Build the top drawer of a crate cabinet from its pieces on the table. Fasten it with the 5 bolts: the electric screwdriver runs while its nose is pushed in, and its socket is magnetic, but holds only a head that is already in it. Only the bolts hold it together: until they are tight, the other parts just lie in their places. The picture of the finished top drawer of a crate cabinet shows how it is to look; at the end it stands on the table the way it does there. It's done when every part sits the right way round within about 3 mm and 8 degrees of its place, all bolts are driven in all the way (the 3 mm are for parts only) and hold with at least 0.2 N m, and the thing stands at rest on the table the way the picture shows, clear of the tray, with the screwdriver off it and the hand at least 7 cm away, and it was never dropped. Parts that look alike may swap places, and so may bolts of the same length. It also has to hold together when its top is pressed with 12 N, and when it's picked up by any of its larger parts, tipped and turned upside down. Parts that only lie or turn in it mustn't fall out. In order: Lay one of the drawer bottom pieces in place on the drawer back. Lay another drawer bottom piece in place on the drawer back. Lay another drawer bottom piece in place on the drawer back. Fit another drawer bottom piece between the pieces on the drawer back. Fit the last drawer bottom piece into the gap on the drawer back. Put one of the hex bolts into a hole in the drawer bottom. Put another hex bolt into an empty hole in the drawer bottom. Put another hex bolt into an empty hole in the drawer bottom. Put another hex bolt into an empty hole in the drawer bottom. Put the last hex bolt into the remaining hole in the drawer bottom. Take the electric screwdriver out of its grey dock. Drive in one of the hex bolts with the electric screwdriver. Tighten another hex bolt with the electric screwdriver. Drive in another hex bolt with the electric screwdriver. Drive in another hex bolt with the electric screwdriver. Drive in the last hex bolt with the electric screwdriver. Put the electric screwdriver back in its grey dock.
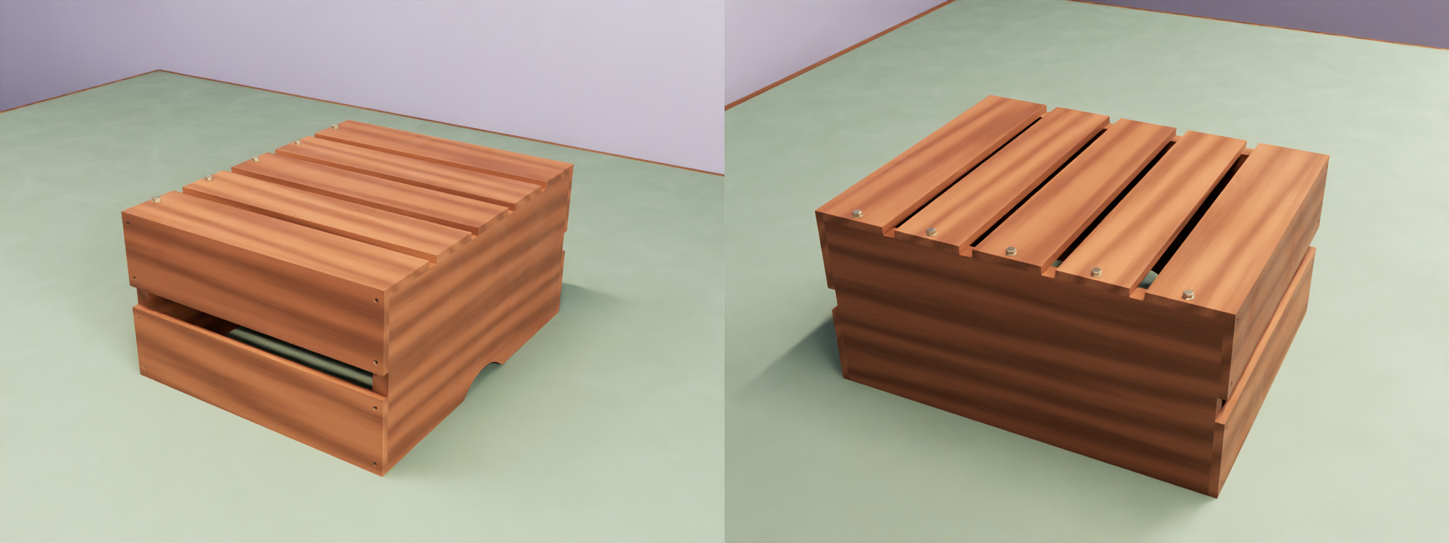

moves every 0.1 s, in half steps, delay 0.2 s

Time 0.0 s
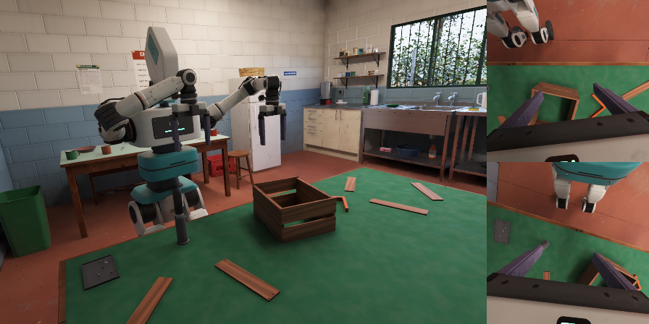C514 R445554517500600500574500567128e388515477 L530563568500600499575501566128e508497641

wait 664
L502500501
L504498505500498500500
L506496512
L508494519498496499500
L510494523498494499500e492498521
L512494527498494499500
L514492531498494499500e488500529
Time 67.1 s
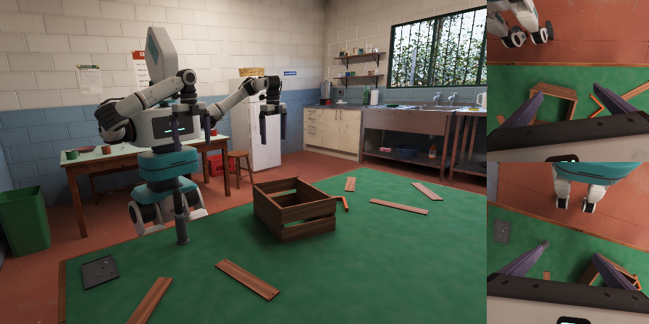C514 R445554517500600500574500567128e388515477 L531562571500600499574501568128e508498643

L517494538498492499500
L516494542497490500500e488504539
L514496545497490500500e486506542
L511498546494492501500e486512542
L509502544495492504500e485518544
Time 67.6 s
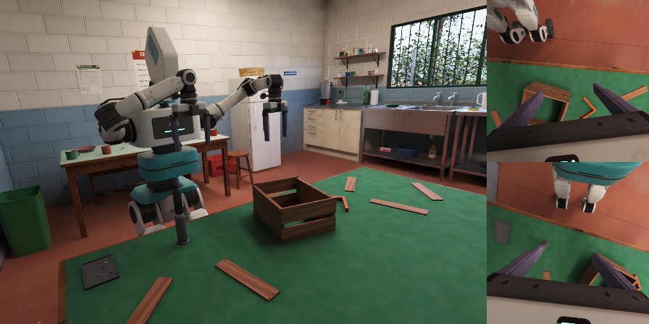C514 R445554517500600500574500567128e388515477 L535560580501600496568502573128e505498652

L508504546495492504500e486520542
L504510545495492504500e488526543
L498514539494492505500e489530542
L495518534491494508500e491536538
L491522528491498508500e491540536
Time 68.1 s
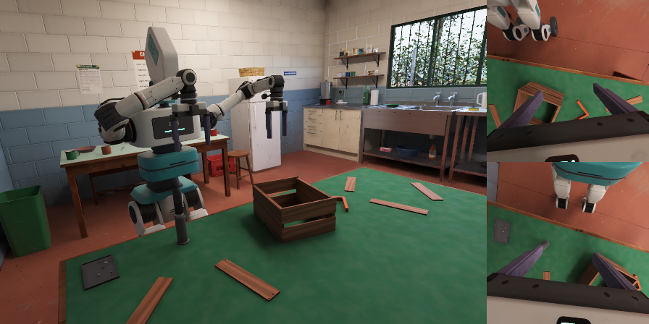C514 R445554517500600500574500567128e388515477 L537561592499600490562508578128e502504664

L487526520490500510500
L482528511490502510500e499548524
L479530502490504510500
L473530492490508510500e504548511
L470530483490512510500e510554503
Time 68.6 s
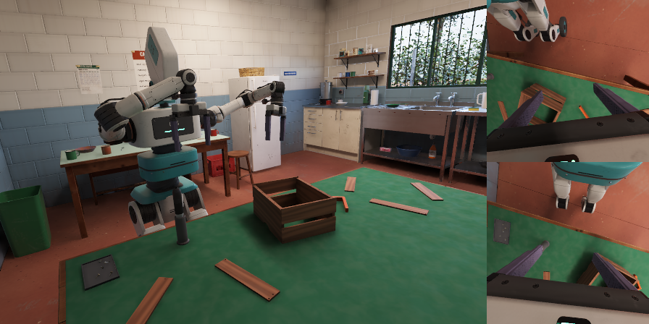C514 R445554517500600500574500567128e388515477 L534567599491598480560521577128e500517674

L469526474490514510500e515554496
L465524466490518510500e518550489
L462520461491520508500
L460516457494522505500
L460510453493524502500e526540469
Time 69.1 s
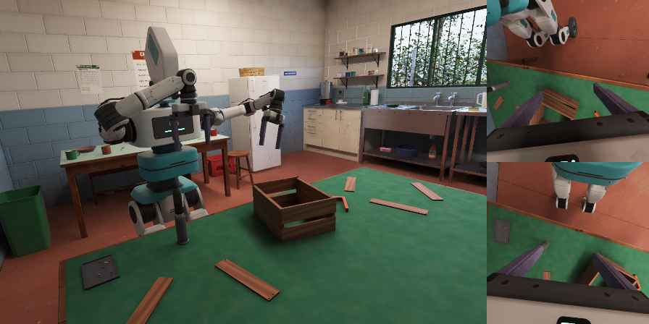C514 R445554517500600500574500567128e388515477 L526575593479594472566535567128e503530674

L460506450493526502500e525524466
Re500504500 L459504452494528498500e526514462
L460500453496528495500e526512459
L459490452498532493500e529504452
L460488457499530492500e526492452
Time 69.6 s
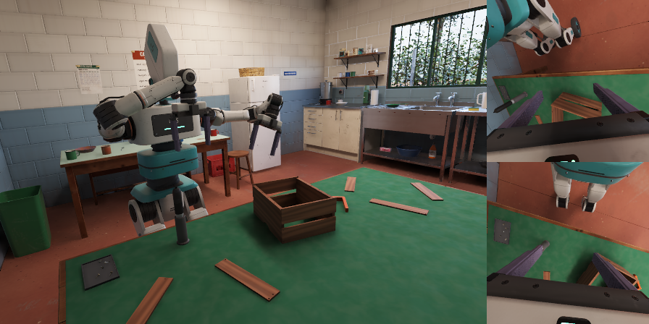C514 R445554517500600500574500567128e388514477 L515578581470592473578540549128e509540666

L464494465502526491500e522490457
L468490469503526490500e521484456
Re500506503 L473488472501526488500e518478459
L477490478502524487500e514474461
L480488483505520486500e512472461
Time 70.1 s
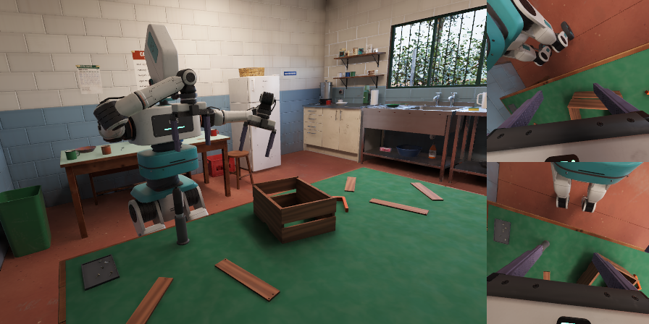C514 R445554517500600500574500567128e388514477 L505576570472594481591532526128e516538653

Re500502503 L482488487506520485500e508466466
L487492490506518485500e504468471
Re500508507 L493490492506516485500e502470474
L495486494505514486500
L494488498505512486500e500468480
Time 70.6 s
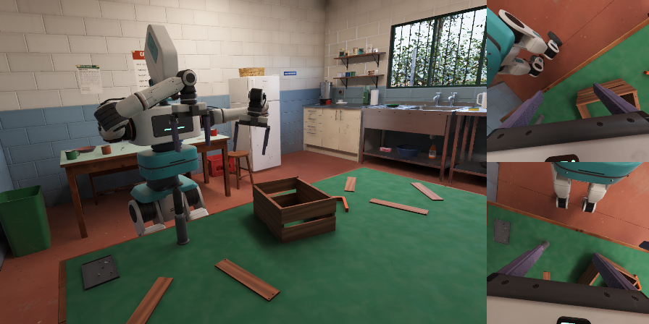C514 R445554517500600500574500567128e389516477 L500573565482598491598518507128e519530643

L498492499504510488500
L500492497504508488500e498474489
L500494500504506491500
L500494500503506492500e499480492
L502496501502504494500
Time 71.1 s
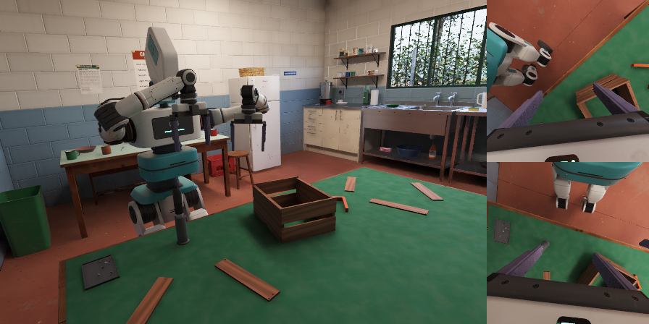C514 R445554517500600500574500567128e388515478 L499570565494600497600506497128e519523637

L502498501501502496500
L500500500
hold
hold
hold
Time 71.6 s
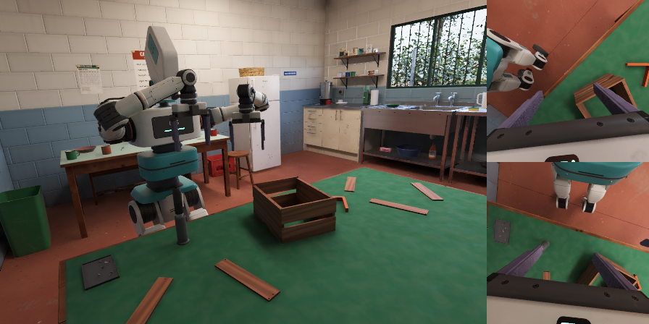C514 R445554517500600500574500567128e388514477 L499569565499600499600501494128e519520636

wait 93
R500500500500500500487 L500500500501500498494
R507506488498500499500 L504492488498504503500
R516516469495498496475e484494495 L508478469493510510483
R525528446493498492500e470482493 L513468442486518515500e499492482
R531540428492498491474e463476492 L514460418477526520471
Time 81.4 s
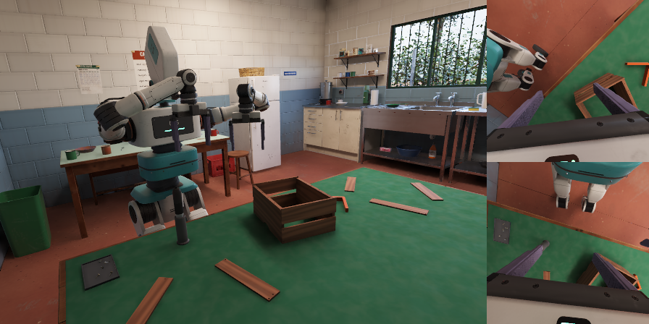C514 R446554516500600499574500567128e388515477 L499569564498600498600501493128e519519635

R533548420492498491500e470490490 L512458404469532524500
R536550419492498491491 L507466403464534525461
R536552419493498492500 L502476407459536524500
R534552418493498492493 L498480413455534524475
R533552420492498491500 L494484418453532522500
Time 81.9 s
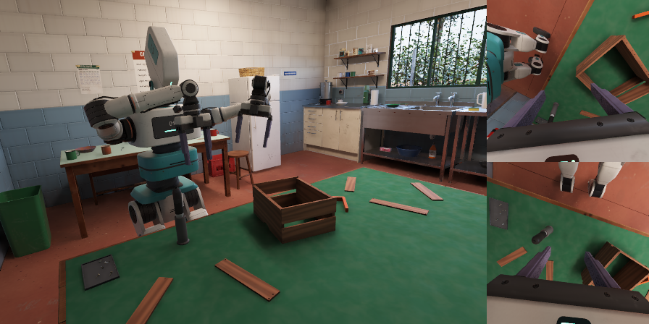C514 R454565497507599493573500568085e381513475 L502559542476595480593516466105e520520627

R533554422492500491493 L491486426453530520490
R533556422493500492500 L488488433450528517500
R532558421493498492494 L486490439448526516493
R530558423492498494500 L482492447446524515500e502548497
R530558423490498493497e507526498 L479492452445522514500
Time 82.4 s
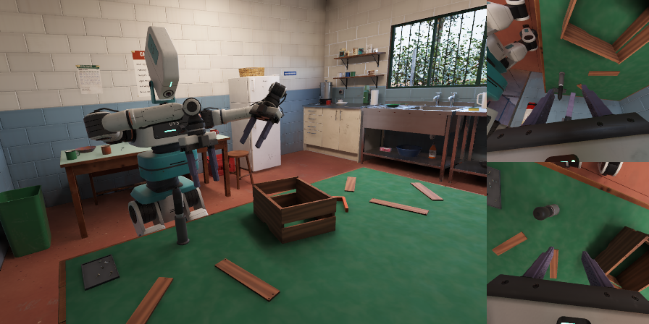C514 R463580475513598487572500569071e380522472 L500554521448573455574511433070e522530622

R532560424492498491500 L477494460443518512500e499558504
R532560427492498491500 L470498470443516512500
R530568430493500492500 L463508480443514510500
R530566433493500492500 L454508488441510508503e484588518
R528572436492498491500 L439514502446508509500e474606521
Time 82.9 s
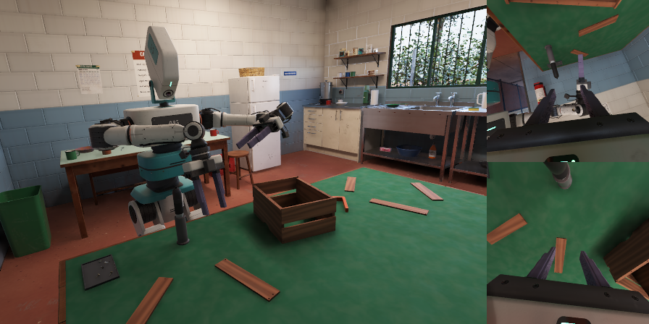C514 R471597454519596481571500571062e383531472 L494552509430537439559481421063e522545622

R528576443492498491500 L427520510450506510500e462618521
R521578458492498494500 L438518506465502506500e462592511
R515576476 L458508493485500504496
R509566492498500496500 L476502489
R506550499
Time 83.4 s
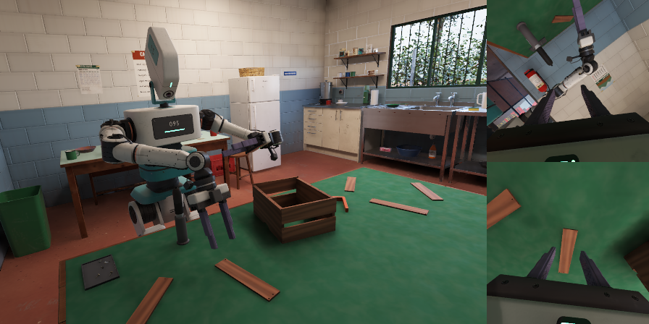C514 R478616438525594475570501572062e389543474 L478556509425502434557451434066e514571626

R502526501 L498502499500500500506
R500508500498500499500
hold
R500500500
hold
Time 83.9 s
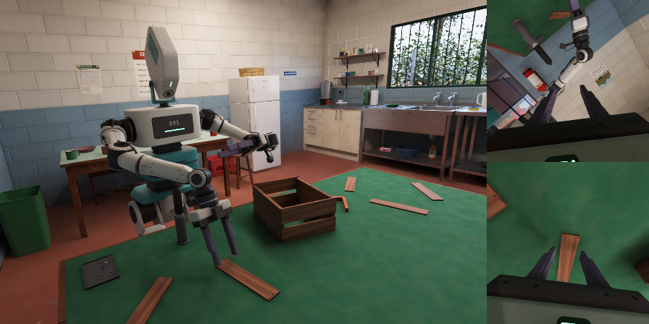C514 R479627436526593474570500572062e391549476 L475556508425500434557450435062e513573625

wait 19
R500500500500500500503
R502504501
R502510501500502500496
R502520501
R502524501498500499491
R500522503498500499500
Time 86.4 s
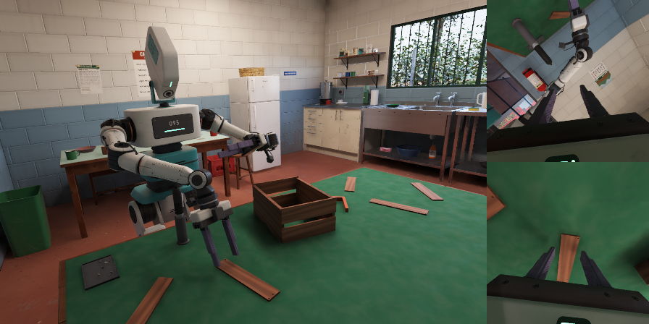C514 R479629436526593474570500571065e391549476 L475556508425500434557450435062e513573625

R502518501
R500514500
R498508499
R498504499
R500502500500500500460
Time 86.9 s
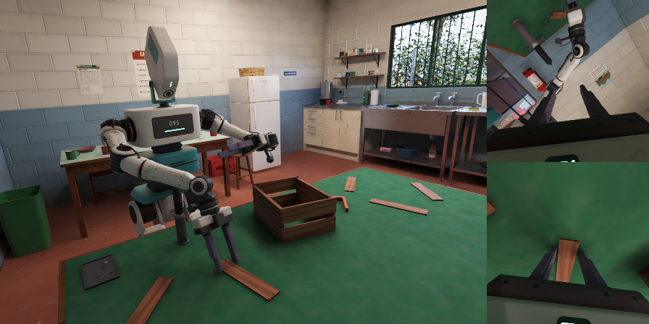C514 R480634437527593473570501571056e392552477 L475556508425500434557450435062e513573625

R501500498500500500460
R501500498500500500460
R500500500
R500500500500500500490
R500500500500500500490
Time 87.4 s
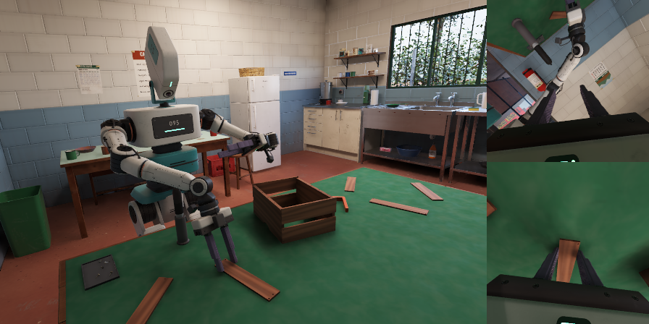C514 R480634437527593473570501571046e392552478 L475556508425500434557450435062e513573625

R500500500500500500490
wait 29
R500490500
R500470500
R502444504502502497500
R509422514509508492500
R512408527515514484500
R508408543525520476500
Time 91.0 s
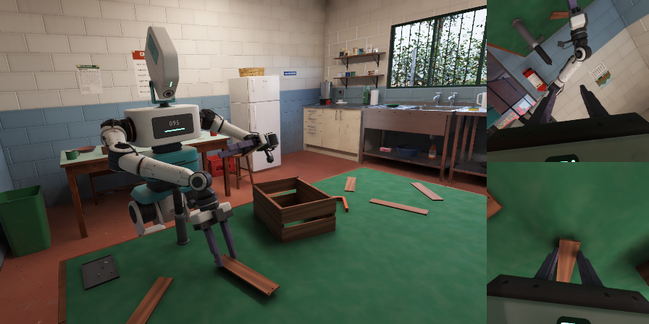C514 R480628437527592473571499571046e390549476 L475556508425500434557450435062e513573625

R496412552533524470500
R485414556537524470500
R477416558539524472500
R472420561539524474500
R467422560540522477500
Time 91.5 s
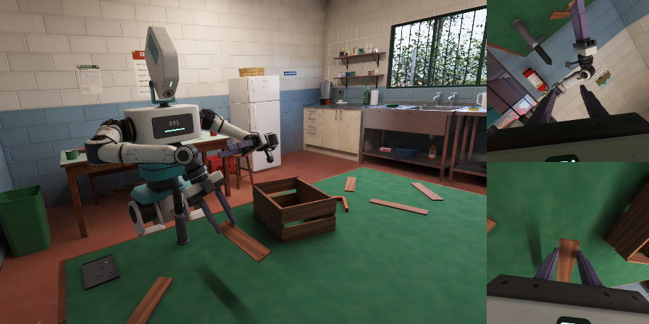C514 R480604448544589488579468552046e376541469 L475556508425500434557450435062e513573625

R464424561541520478500e423490492
R462424561543518480500
R462424561543518482500
R460424560544516485500
R462422561544516485500
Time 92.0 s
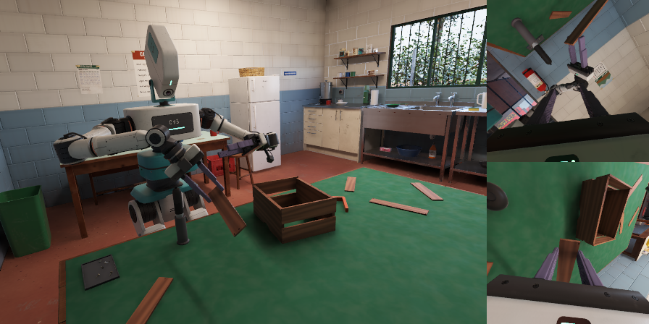C514 R470582465562578508576438518046e354539466 L475556508425500434557450435062e513572625

R460422563545514486500
R459422564547512488500
R462422564550512487500
R468422566551510488500
R477424570553508490500
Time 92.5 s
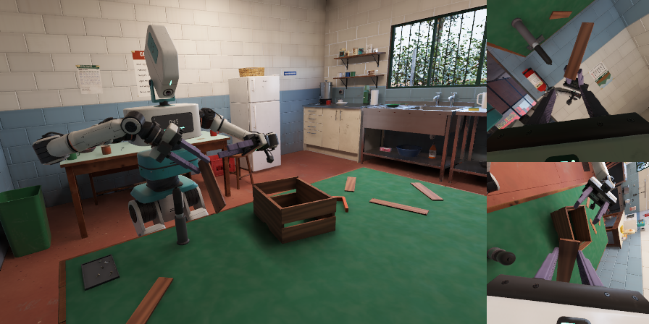C514 R459561482574562526567429479046e337538468 L475556508425500434557450435062e513572625

R490426577556508492500
R508438576552506494500
R534466565538502496500e523500492
R547492550522500497500 L500500500e504506498
R540506533e536502489
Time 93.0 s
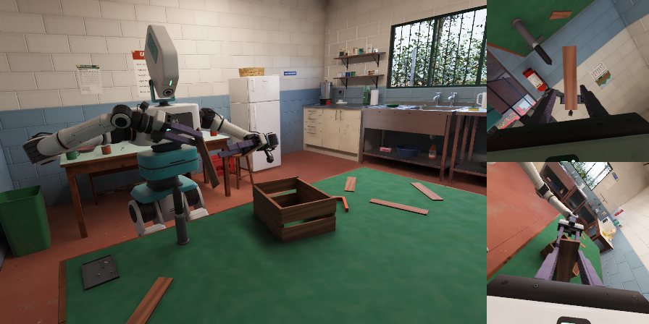C514 R455541502581538544558444441046e329539470 L475556508425500434557450435062e513572625

R527508518
hold
R502502501500500500500
hold
hold
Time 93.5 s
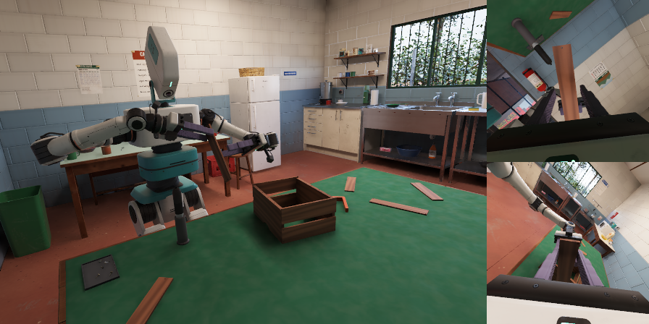C514 R464541510582533548558449436046e337539468 L475556508425500434557450435062e513573625

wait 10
L500500500500500500503
L495500496
L490500493500500500493
L485500486498500499500
L484498485498500499489
L486498489
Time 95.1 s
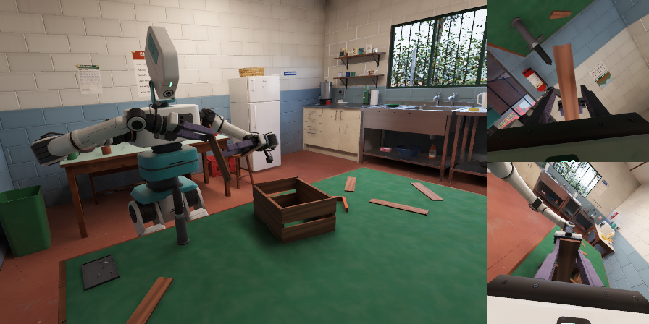C514 R464541510582533548558449436046e337539468 L474556507425500434557450435065e513573624

L489500492
L493500492
L496500495
L497500498
L497500498
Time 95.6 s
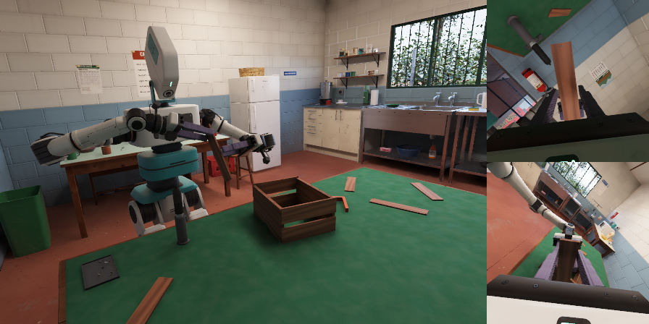C514 R464541510582533548558449436046e337539468 L471556504425500434557449435054e512574621

hold
hold
L500500500500500500460
L500500500500500500460
L500500500500500500460
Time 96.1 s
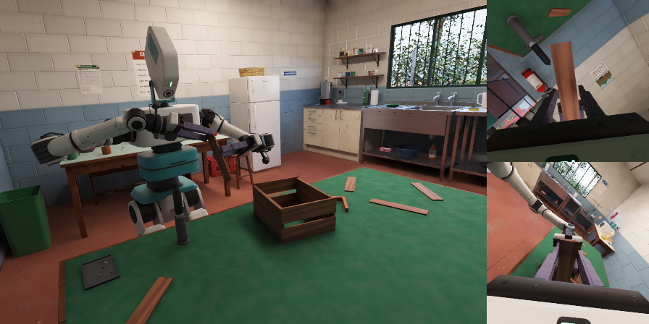C514 R464541510582533548558449436046e337539468 L470556503425500434557449435054e512574621

L500500500500500500490
L500500500500500500490
L500500500500500500490
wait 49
R500500500500500500514
R500500500500500500512
hold
hold
hold
hold
R497500498 L502500504
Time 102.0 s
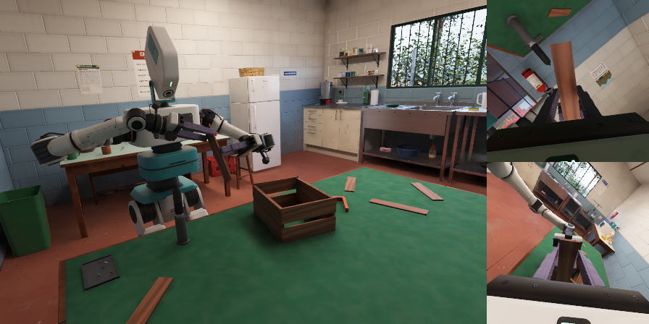C514 R464541510582533548558449436058e337539468 L470556503425500434557449435046e512574621

R481494488 L520500517501500498500
R459488474499500502500 L538502533505500494500
R438492456494500508500 L561510548519500482500e526448539
R429504442488498513504 L578518559534500468500
R438528429480496520500 L588526559543500460500
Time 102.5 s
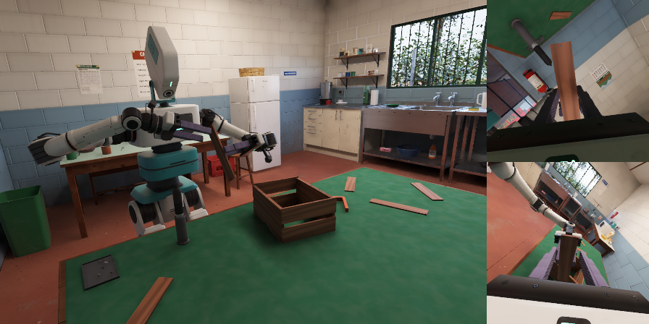C514 R459540507582533547558449436058e333539469 L474556507425503434556449434046e513572624

R453554420476494525500 L590534553547498458500
R466568415477494528500 L591538545548498456500
R476572415477496528500e522490491 L588540543546498455500e515434476
R482574414477496528500 L586542542546496455500
R484574415477494528500 L586544542548494453500
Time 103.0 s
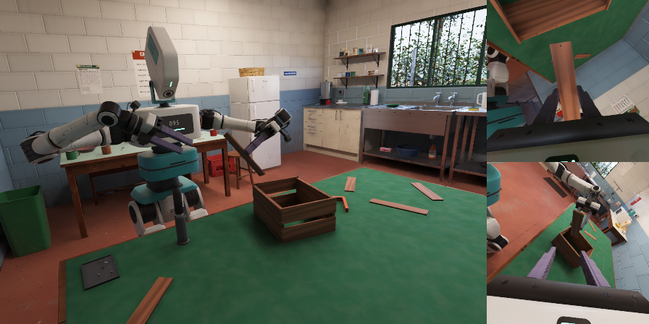C514 R444549487572555542569451447062e326538471 L497564522435552444541461417046e520553628

R487576418478494526500 L581546538546494452500
R490576417478494526503 L576550535545496454500
R490578417479494524500 L572558534545496454500
R492578417479496524500 L564566531542494454500
R491580418479494524500 L547578520536496459500e497494468
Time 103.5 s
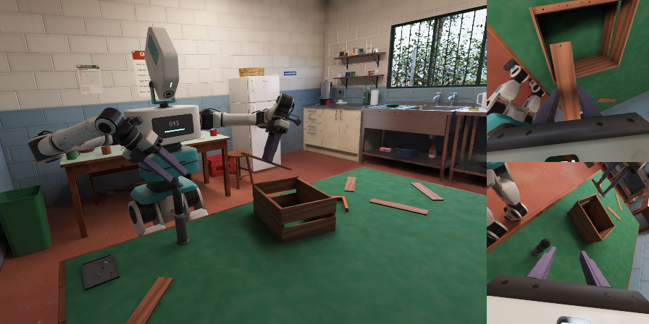C514 R440569464554578532582460460062e336537468 L520576533468591473533484407046e522540620

R491578418478494526503 L529584512526498469500
R491578418480494527503e561496496 L512566504515498484500
R492578421480494527503 L502544501
R489582424480494527503 L500522500
R488586426480492527497
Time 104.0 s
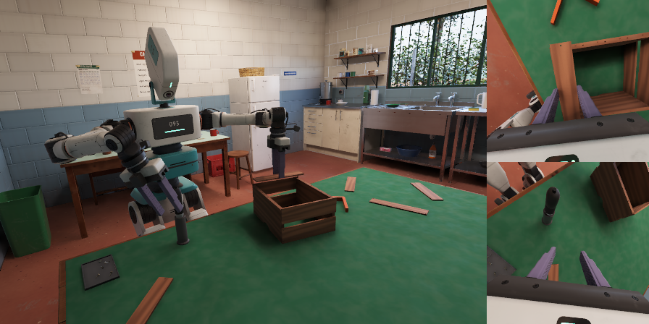C514 R437588444534592521592473471062e351538466 L531595538499600500534500406046e521540612

R484588431480492527500
R483588440481492526500
R485588456484494521500
R488582473488496513500
R495564486
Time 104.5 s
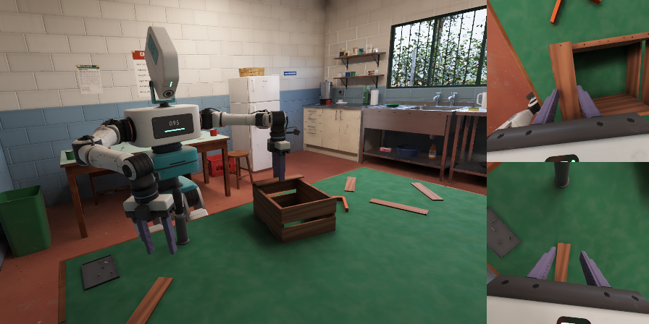C514 R433613423506600506598495482062e371542468 L531598538499600501534501406046e521541612

R499542494
R500520500
R500506500499500502500
hold
hold
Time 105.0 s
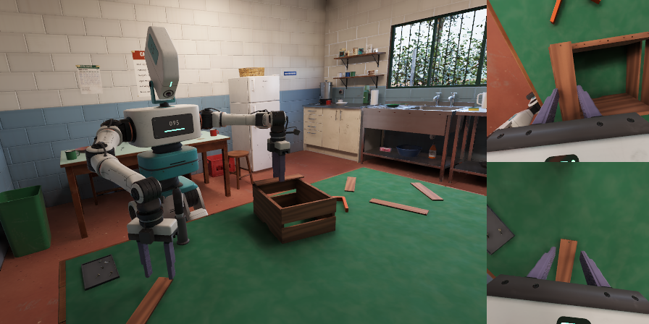C514 R431628420500600500599500484062e377548470 L531598538499600501534501406046e521541612

hold
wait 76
L498504499
L497506498
L497508498
L498510499
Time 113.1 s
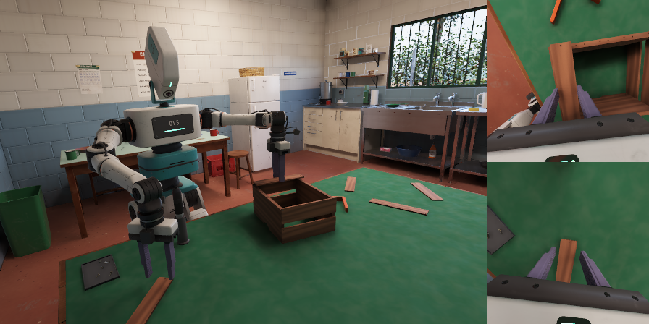C514 R431628420500600500599501484062e377548470 L531599538499600501534501406046e521541612

L500510500
L500506500
L499502502
hold
hold
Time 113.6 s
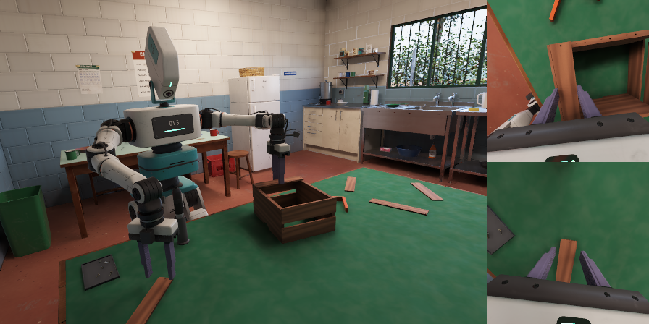C514 R431628420499600500599501484062e377548470 L531601538499600501534501406046e521542612

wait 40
L500500500500500500514
L500500500500500500507
hold
hold
hold
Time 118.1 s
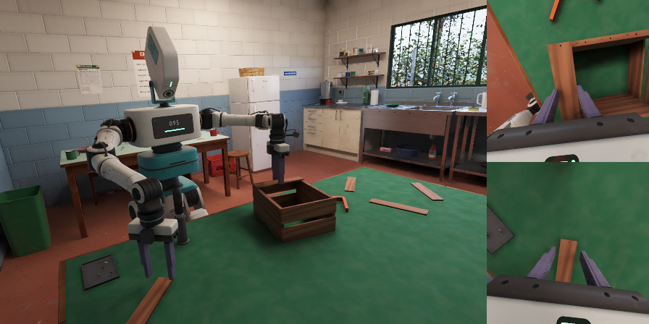C514 R431628420499600500599501484062e377548470 L531601538499600501534501406056e521542612

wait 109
R500502500500500500503
R500506500
R500514500500500500496
R499520502
R499526502500500500492
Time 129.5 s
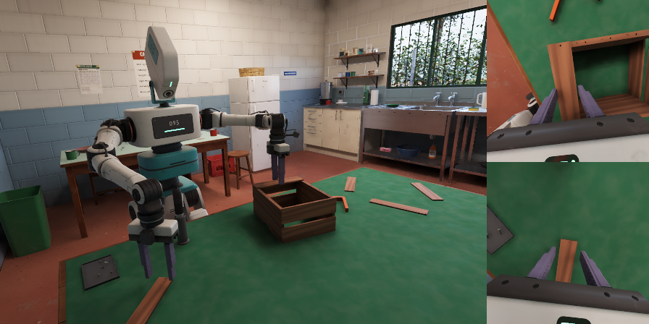C514 R431629420500600500599501484062e377548470 L531601538499600501534501406053e521542612

R500524500
R503518500
R501510498
R500506500
R500504500
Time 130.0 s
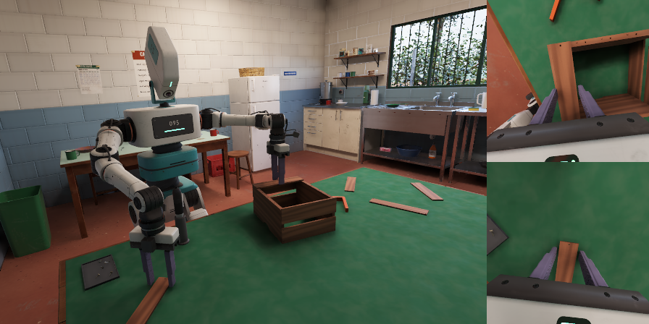C514 R431634420499600500599501484056e379551471 L531601538499600501534501406053e521542612

hold
hold
R500500500500500500460
R500500500500500500460
R500500500500500500460
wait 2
R500500500500500500490
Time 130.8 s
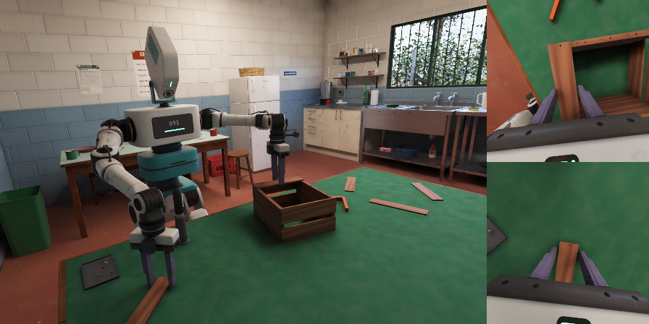C514 R431635420499600500599501483056e379552472 L531601538499600501534501406053e521542612

R500500500500500500490
R500500500500500500490
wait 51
R500494500 L500494500
R500472500 L500476500
R497444500500502500500 L500452500
R494418505500512500500 L499426502
R490402510500524500500 L499412502
